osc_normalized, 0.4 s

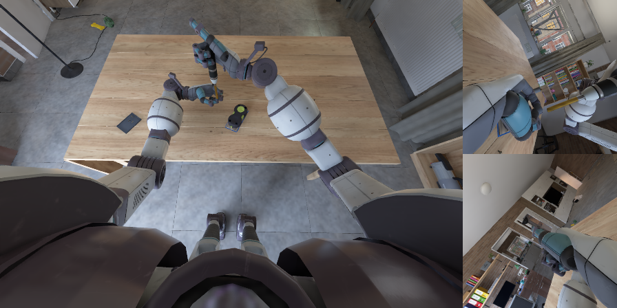R 558 168 1155, -42 90 6, 91 42 -1, 0, tips 85 117 98, 32 48 80, 7 44 72. L 589 90 922, -74 -67 10, -65 75 14, 0, tips 18 -56 131, 29 -60 134, 9 -54 92. Base. Camera 109 3 1504, 36 2 -93, 6 -100 0

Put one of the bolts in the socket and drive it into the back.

[-0.003, -0.103, 0.006, 0.000, 0.000, 0.000, 1.00, 0.000, 0.000, 0.000, 0.000, 0.000, 0.000, 0.000, 0.000, 0.000, 0.028, 0.022, -0.027, 0.000, 0.000, 0.000, 0.99, 0.000, 0.000, 0.000, 0.000, 0.000, 0.000, 0.000, 0.000, 0.000, 0.000, 0.000, 0.000]
